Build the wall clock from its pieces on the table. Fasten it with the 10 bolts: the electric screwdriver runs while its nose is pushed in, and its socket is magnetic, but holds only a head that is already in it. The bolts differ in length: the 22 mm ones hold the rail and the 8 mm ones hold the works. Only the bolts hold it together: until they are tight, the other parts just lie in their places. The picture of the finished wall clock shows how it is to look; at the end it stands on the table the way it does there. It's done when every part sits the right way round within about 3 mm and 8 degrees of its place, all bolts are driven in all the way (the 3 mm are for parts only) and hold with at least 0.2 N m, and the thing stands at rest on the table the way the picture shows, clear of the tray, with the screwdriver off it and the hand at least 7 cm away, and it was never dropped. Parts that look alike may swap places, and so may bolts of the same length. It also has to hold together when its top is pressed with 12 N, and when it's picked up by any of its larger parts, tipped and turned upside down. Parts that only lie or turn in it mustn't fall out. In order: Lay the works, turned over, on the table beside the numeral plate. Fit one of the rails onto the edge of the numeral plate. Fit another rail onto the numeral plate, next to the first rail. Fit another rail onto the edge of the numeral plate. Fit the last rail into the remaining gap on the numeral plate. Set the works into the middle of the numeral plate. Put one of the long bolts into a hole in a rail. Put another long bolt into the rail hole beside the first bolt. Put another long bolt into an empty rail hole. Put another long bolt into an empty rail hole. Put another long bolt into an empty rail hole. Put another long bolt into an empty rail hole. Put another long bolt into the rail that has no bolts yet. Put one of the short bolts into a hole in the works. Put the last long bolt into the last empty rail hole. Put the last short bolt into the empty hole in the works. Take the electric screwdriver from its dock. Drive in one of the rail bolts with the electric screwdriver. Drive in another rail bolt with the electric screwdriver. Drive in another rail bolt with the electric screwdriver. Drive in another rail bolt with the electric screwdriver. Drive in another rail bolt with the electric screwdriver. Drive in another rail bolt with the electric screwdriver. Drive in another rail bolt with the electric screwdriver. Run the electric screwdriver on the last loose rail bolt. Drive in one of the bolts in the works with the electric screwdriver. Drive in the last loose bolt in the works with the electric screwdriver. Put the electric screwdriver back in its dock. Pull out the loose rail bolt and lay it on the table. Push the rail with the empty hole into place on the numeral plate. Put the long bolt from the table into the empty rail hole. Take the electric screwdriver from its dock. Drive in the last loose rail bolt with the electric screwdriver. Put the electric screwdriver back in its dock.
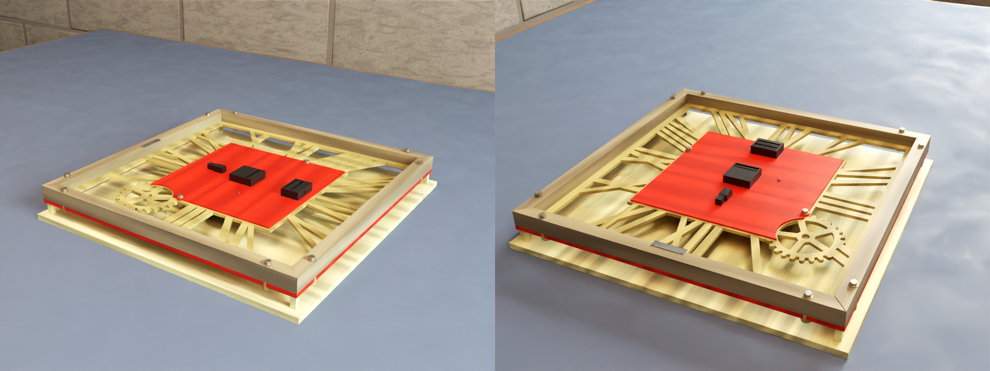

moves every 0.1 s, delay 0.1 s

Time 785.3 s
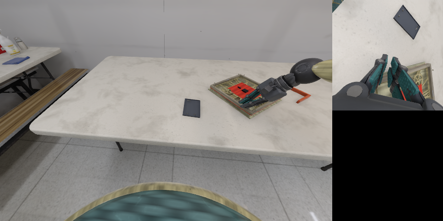C544 R596597364455586525483464592012e663506245 E506544

R477500503514473500500
R478500503515473501500
R478499503516473501500e513531509
R478499504517474501500
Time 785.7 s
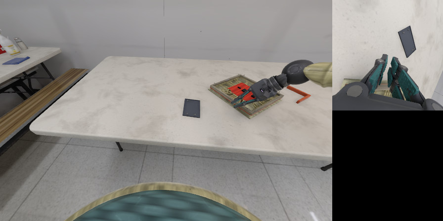C544 R587597366445581522449447568012e670519250 E506544

R478500504517475501500
R478500503518475501500
R478499503519475502500
R479498503519476502500
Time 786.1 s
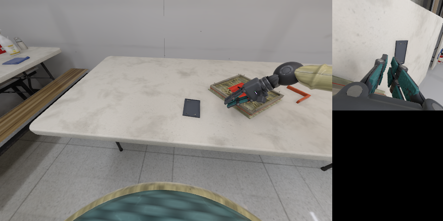C544 R577597368437575520430434528012e672528255 E506544

R479499502520477502500
R478500502521477502500
R478500503521478502500
R478500505522478502500
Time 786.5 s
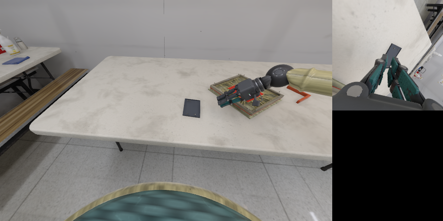C544 R568597369429568518430431482012e673535260 E506544

R478500504523478503500e502522513
R479500502523479503500
R479500502523481503500
R478499504524481503500
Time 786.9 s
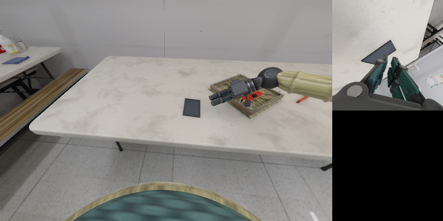C544 R559596371422560516444443440012e673542266 E506544

R478500504525481503500
R478501504525482504500
R478500504525483504500
R478501504525484504500
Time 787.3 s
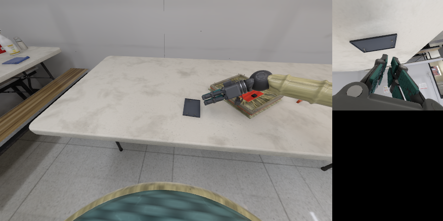C544 R549596372415551514467470411012e673550273 E506544

R480508502523486503500
R484515501519489503500
R490519500511494502500
R495518500
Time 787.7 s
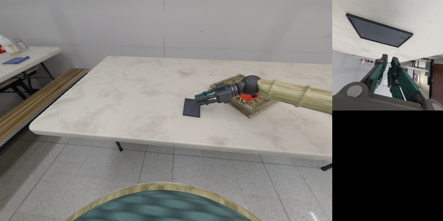C544 R542601374411544512486498401012e672557278 E506544

R498510500
R499503500
hold
hold
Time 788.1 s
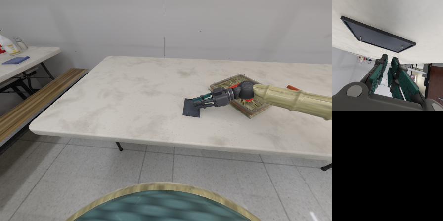C544 R541605374411544512486499401012e672558279 E506544

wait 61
R499501499499500500503
R499504495495500501500
R499508492490500501500
R499511490488500502500e500506501
